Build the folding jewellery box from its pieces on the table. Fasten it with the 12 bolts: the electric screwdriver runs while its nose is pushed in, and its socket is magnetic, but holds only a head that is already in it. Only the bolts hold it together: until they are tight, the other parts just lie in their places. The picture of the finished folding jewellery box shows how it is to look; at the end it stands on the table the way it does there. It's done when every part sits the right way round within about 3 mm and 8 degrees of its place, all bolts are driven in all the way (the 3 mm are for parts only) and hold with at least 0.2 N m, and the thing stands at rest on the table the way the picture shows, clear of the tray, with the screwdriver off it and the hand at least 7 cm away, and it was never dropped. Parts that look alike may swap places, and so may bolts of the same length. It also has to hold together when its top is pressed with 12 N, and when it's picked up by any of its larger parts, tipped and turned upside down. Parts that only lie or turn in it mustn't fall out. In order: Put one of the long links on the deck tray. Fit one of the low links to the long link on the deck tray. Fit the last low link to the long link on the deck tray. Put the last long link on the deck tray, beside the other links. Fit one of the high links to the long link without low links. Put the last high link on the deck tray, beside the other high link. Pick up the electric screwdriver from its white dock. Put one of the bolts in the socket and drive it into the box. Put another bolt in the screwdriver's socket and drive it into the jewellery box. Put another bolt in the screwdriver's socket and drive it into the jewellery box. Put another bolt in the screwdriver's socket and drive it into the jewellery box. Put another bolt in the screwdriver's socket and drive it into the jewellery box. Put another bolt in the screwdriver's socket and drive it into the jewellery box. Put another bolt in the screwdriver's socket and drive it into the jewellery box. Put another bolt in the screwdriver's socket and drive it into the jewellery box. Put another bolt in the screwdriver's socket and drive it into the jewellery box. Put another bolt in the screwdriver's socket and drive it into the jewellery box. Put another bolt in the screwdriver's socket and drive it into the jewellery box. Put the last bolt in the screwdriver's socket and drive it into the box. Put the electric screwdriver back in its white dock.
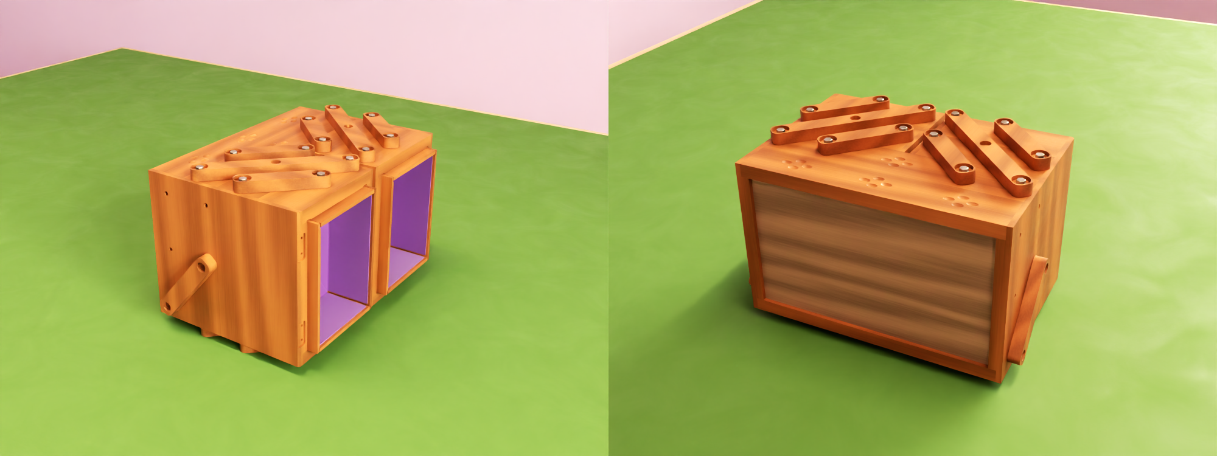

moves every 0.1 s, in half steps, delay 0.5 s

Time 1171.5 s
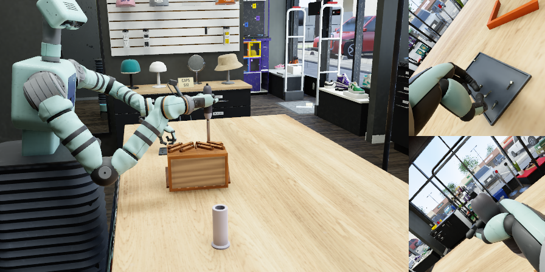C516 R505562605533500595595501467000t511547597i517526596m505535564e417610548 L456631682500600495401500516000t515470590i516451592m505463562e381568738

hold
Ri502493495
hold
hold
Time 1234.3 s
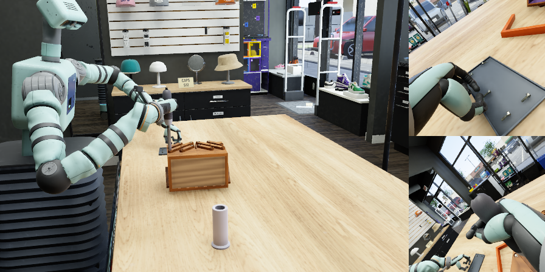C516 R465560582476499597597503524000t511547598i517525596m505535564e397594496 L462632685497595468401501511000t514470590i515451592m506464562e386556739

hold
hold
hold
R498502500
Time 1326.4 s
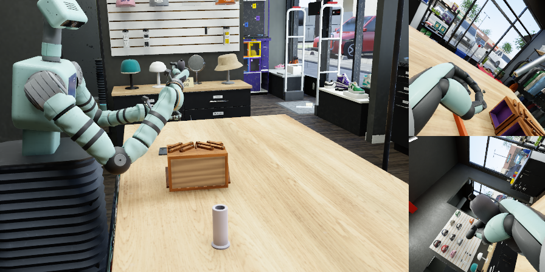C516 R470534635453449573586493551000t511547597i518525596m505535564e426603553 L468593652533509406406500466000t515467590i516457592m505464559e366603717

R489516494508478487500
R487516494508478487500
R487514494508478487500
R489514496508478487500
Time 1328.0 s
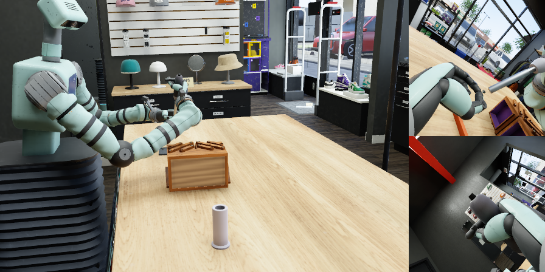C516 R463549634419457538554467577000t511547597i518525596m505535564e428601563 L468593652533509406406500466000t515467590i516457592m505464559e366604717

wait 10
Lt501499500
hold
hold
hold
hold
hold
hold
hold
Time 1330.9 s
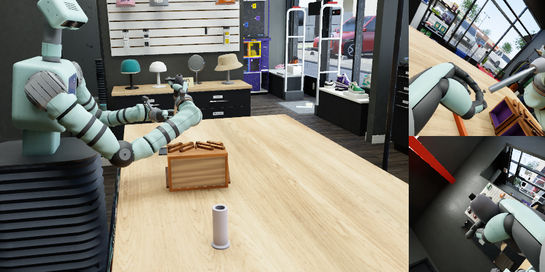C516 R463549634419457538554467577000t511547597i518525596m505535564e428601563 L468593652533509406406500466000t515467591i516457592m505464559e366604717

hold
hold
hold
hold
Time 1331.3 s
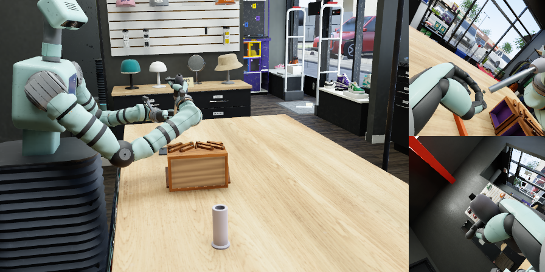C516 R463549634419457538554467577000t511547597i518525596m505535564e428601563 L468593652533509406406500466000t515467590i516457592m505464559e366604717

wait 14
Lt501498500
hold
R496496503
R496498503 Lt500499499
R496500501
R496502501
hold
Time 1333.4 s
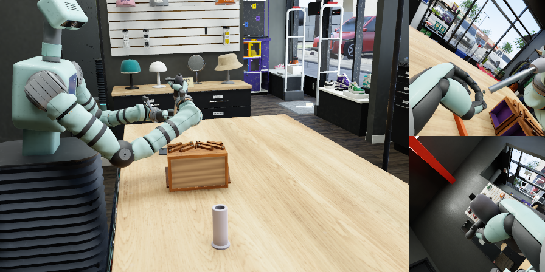C516 R463549634419457538554467577000t511547597i518525596m505535564e428601563 L468593652533509406406500466000t515467591i516457592m505464559e366604717

R498500500
hold
hold
R496496501
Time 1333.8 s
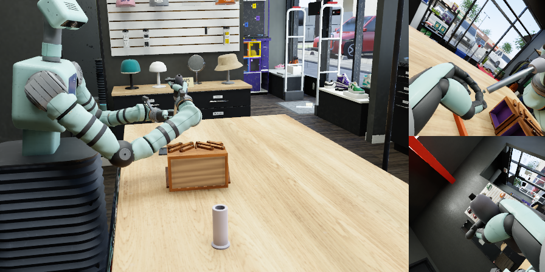C516 R463549635419457538554467577000t511547597i518525596m505535564e427601564 L468593652533509406406500466000t515467590i516457592m505464559e366604717

R496494501
R496494501
R496494501
R496496501
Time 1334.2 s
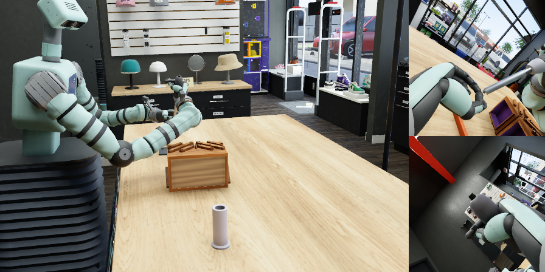C516 R463550635419456538554467577000t511547597i518525596m505535564e427601564 L468593652533509406406500466000t515467590i516457592m505464559e366604717

R494496499
hold
R495498495502498498500
R497500492501494496500
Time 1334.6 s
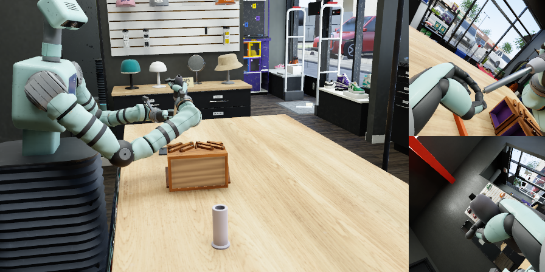C516 R463550636419457538554467577000t511547597i518525596m505535564e427601564 L468593652533509406406500466000t515467590i516457592m505464559e366604717

R497498496501492496500
R498496500499492494500
R497492507493498497500
R496488515490508501500
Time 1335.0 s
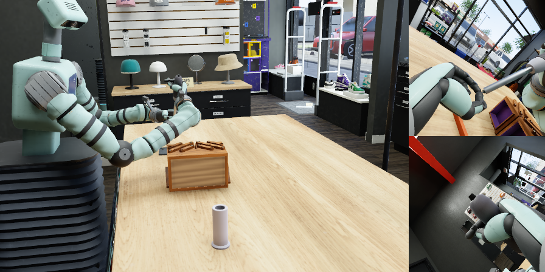C516 R462550636418457538553466578000t511547597i518525596m505535564e427601565 L468593652533509406406500466000t515467590i516457592m505464559e366604717

R496488517489514506500
R496490515489516506500i502493495
R496492511490510501500
R497494507493500497500
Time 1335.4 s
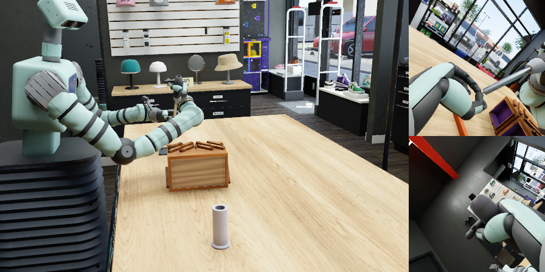C516 R462550636416460535549467580000t511547597i518524596m505535564e429599565 L468593652533509406406500466000t515468590i516457592m505464559e366604717

R496496503497494496500
R496498499499492496500
R496498499499494496500
hold
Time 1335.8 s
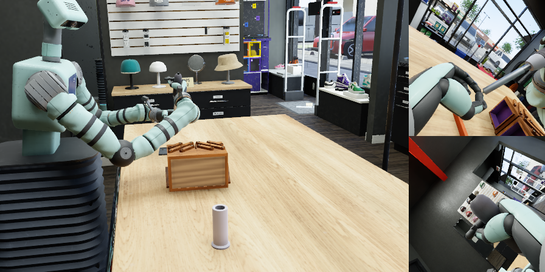C516 R462549641421460546558475578000t511547597i518525596m505535564e428600563 L468593652533509406406500466000t515468590i516457592m505464559e366604717

R497494496
R497492496
R497490496
R497490494
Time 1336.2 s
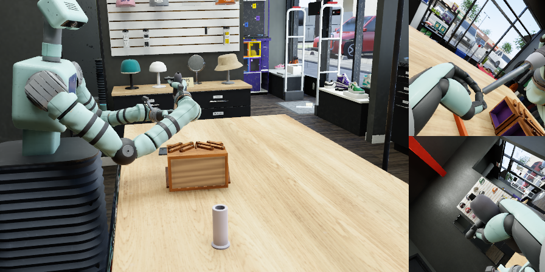C516 R462549641418463543553475581000t511547597i518525596m505535564e430598563 L468593652533509406406500466000t515468590i516457592m505464559e366604717

R499488492
R499484492
R499482492500498498500
R499484492 Lt500498499
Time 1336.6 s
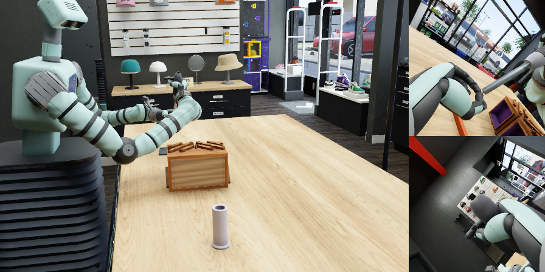C516 R462548641418463543553475581000t511547597i518525596m505535564e430598563 L468593652533509406406500466000t515468590i516457592m505464559e366604717

R499488492
hold
hold
hold
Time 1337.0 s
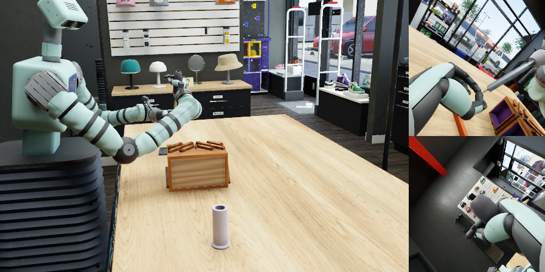C516 R462546640417463542553475581000t511547597i518525596m505535564e432597563 L468593652533509406406500466000t515467590i516457591m505464559e366604717

hold
hold
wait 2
Rt507510495
hold
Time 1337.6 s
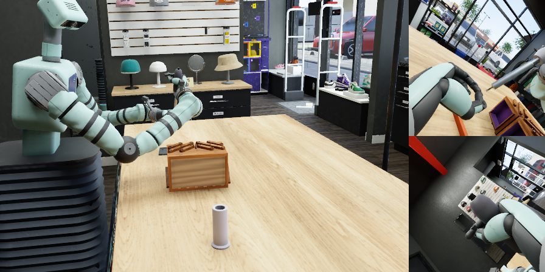C516 R463545639417463542552475581000t511547597i518525596m505535564e432597562 L468593652533509406406500466000t515467590i516457591m505464559e366604717

hold
hold
hold
hold
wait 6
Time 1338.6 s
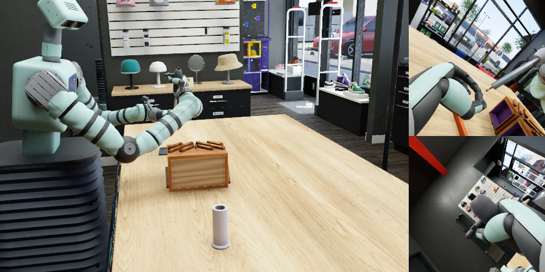C516 R463545639417463542552475581000t511547597i518525596m505535564e432597562 L468593652533509406406500466000t515467590i516457591m505464559e366604717

hold
hold
hold
hold
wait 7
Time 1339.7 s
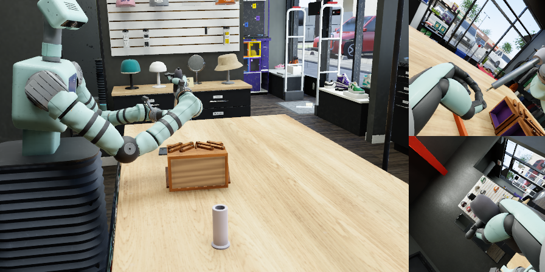C516 R463545639417463542552475581000t511547597i518525596m505535564e432597562 L468593652533509406406500466000t515467590i516457591m505464559e366604717

hold
hold
hold
hold
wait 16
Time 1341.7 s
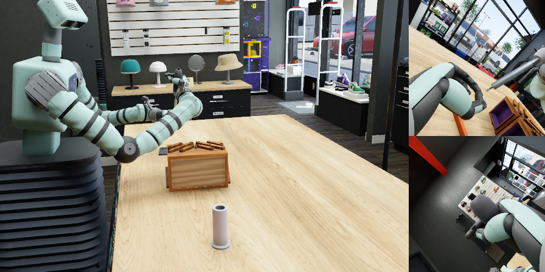C516 R463545639417463542552475581000t511547597i518525596m505535564e432597562 L468593652533509406406500466000t515467590i516457591m505464559e366604717

hold
hold
hold
hold
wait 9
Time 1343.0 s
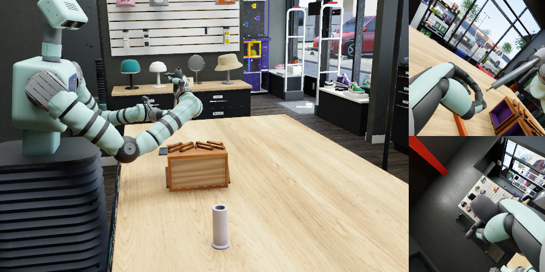C516 R463545639417463542552475581000t511547597i518525596m505535564e432597562 L468593652533509406406500466000t515467590i516457591m505464559e366604717

hold
hold
hold
hold
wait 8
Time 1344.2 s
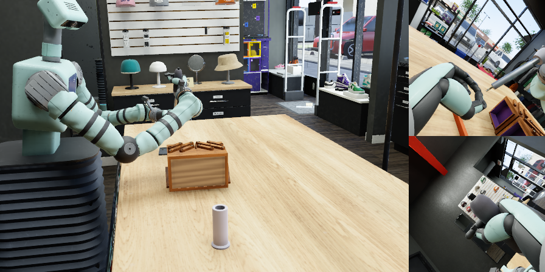C516 R463545639417463542552475581000t511547597i518525596m505535564e432597562 L468593652533509406406500466000t515467590i516457591m505464559e366604717

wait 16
R501492492498502500500 L501498504504502499500t501494497i501505497
R508486483496506501500 L504502514510502501500t502488493i503510493m500499499
R515488467494514501500 L507506523518502499500t502487493i503511492m500500498
R525494452488522504500 L509510535526502500500t503483488i504515488m500500497
R530498445487526506500 L510512543533504501500t502484490i503513490m500500499
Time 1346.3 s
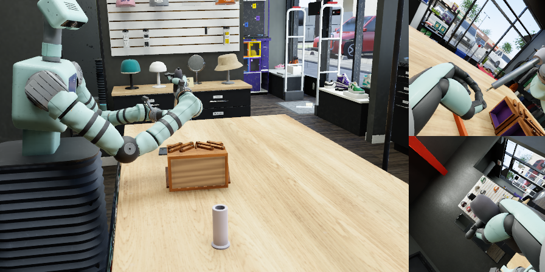C516 R463545639417463542552475581000t511547597i518525596m505535564e432597562 L468593652533509406406500466000t515467590i516457591m505464559e366604717

R532500445487530506500 L511514547535504501500t501491495i501506495m500500502
R532500447484532504500 L511516547536504501500t500501499i500497500m500501503
R532500447486532504500 L509518545537504503500t499504500i499494501m500500505
R532500447486532504500 L510522543537504503500t499505501m500500504
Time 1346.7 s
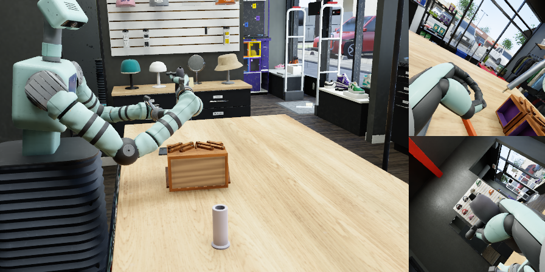C516 R467544633423464553561481577000t511547597i518525596m505535564e432597554 L470595658532521408405505468000t515465590i516458591m505463557e369596725

R531502449486532504500 L510528537535504503500i499496501
R533502449486532504500 L509536535535504505500i499498500
R534504446486532504500 L509540531537504505500
R534504444486532502500 L508542527537504505500
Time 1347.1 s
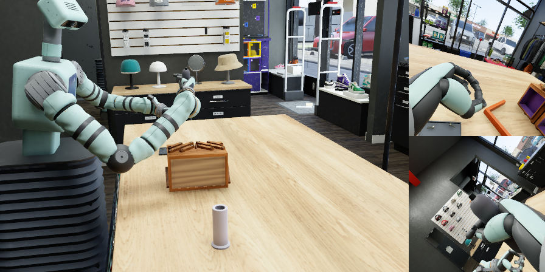C516 R475545622439468573578491561000t511547597i518525596m505535564e430598540 L473600669528546416404512474000t515466590i517455591m505464560e372581734

R536504442488532500500 L507546523535504507500
R536504442488534500500 L505550519535504507500
R536506444486534500500 L505552519535504505500
R536506444486532500500 L505550518533502505500
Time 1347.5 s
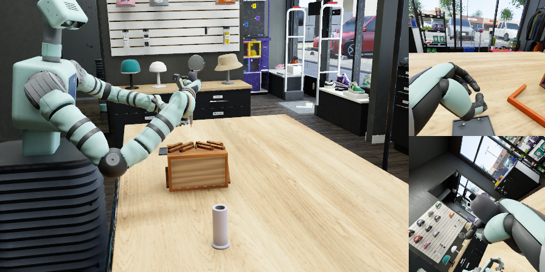C516 R484546611461475588591500541000t511547597i518525596m505535564e428596527 L475610677524567430403515481000t514469591i515451592m505464562e376574737

R534508444488534500500 L504544514529502506500
R532508447488532498500 L503536510523502505500
R529504453490528498500 L501524508517502504500
R521508466492520499500 L499514504510502502500
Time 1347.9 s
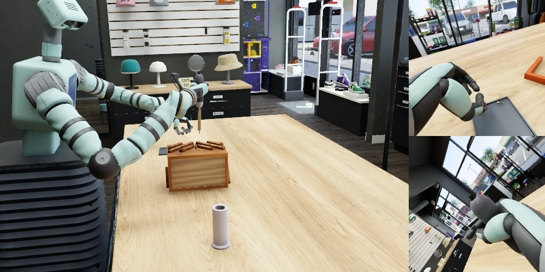C516 R494549599485484598599503516000t511547597i518525596m505535564e425591515 L477622683519584450402515488000t514470591i515451592m505464562e380575735

R510516484496510499500
R503514495
R500504498498502500500
hold
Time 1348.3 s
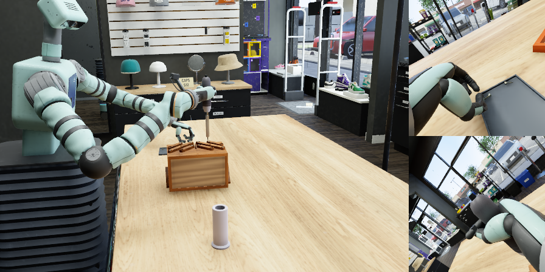C516 R502551587507492599600502493000t511547597i518525596m505535564e421588508 L478631686515593465401513493000t514470591i515451592m505464562e383578733

R496496501
hold
hold
hold
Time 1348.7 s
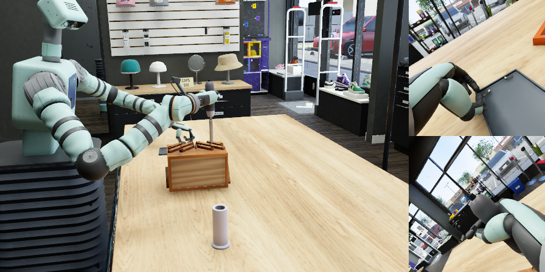C516 R504554585512494599599502488000t511547597i518525596m505535564e420589507 L478632686514593467401513493000t514470591i515451592m505464562e383578732

hold
hold
hold
hold
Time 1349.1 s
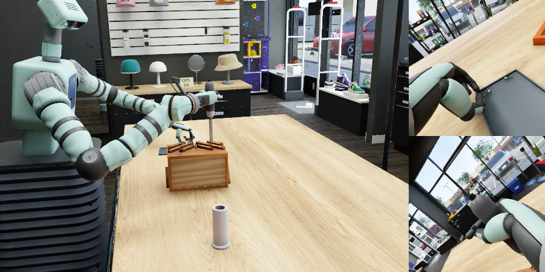C516 R504554585512494599599502488000t511547597i518525596m505535564e420589507 L478632686514593467401513493000t514470591i515451592m505464562e383578732

hold
hold
hold
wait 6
Rt507511494
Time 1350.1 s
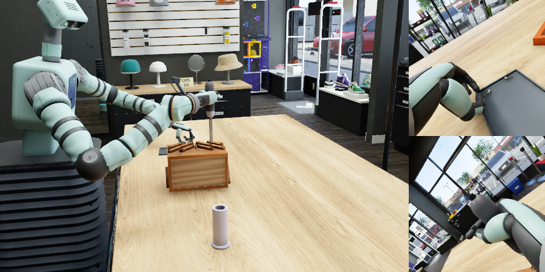C516 R504554585512494599599502488000t511547597i518525596m505535564e420589507 L478632686514593467401513493000t514470591i515451592m505464562e383578733

hold
hold
hold
hold
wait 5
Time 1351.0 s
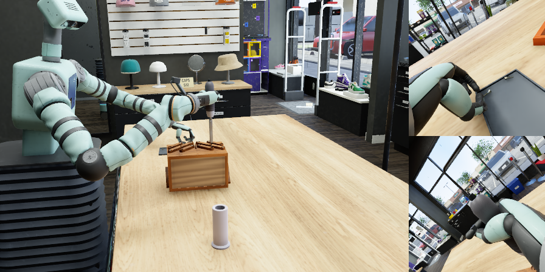C516 R504554585512494599599502488000t511547597i518525596m505535564e420589507 L478632686514593467401513493000t514470591i515451592m505464562e383578732

hold
Rt507510495
hold
hold
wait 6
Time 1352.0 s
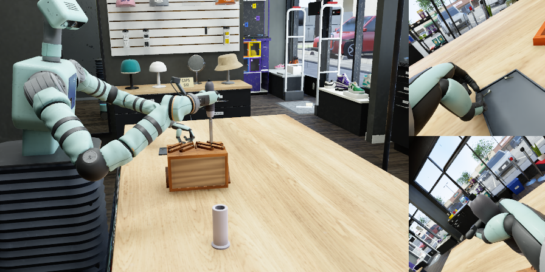C516 R504554585512494599599502488000t511547597i518525596m505535564e420589507 L478632686514593467401513493000t514470591i515451592m505464562e383578732

hold
hold
hold
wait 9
Rt507511494
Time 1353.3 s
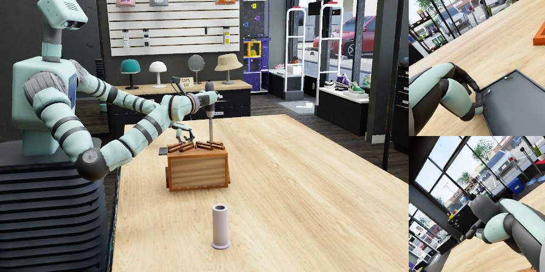C516 R504554585512494599599502488000t511547597i518525596m505535564e420589507 L478632686514593467401513493000t514470591i515451592m505464562e383578732

hold
hold
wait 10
Rt507510495
hold
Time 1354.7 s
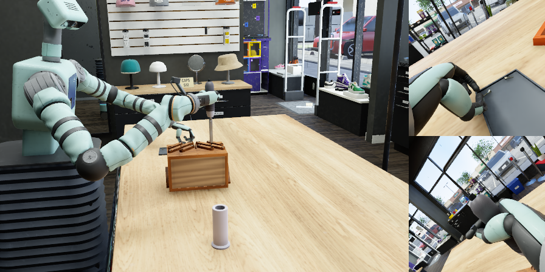C516 R504554585512494599599502488000t511547597i518525596m505535564e420589507 L478632686514593467401513493000t514470591i515451592m505464562e383578732

hold
R498498500
R498502502498500500500
R499504504496500501500
R498502502
R496502503
R496502501
R498502500
